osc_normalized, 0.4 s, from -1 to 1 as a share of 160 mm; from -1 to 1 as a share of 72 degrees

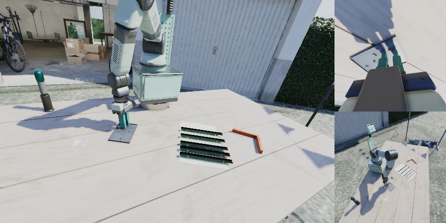R 217 -248 22, 7 7 -99, -70 71 0, 17. Camera 861 -373 451, -77 43 -47, 43 90 11

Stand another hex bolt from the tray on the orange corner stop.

[0.000, -0.001, -0.017, 0.000, 0.000, 0.000, 0.70]
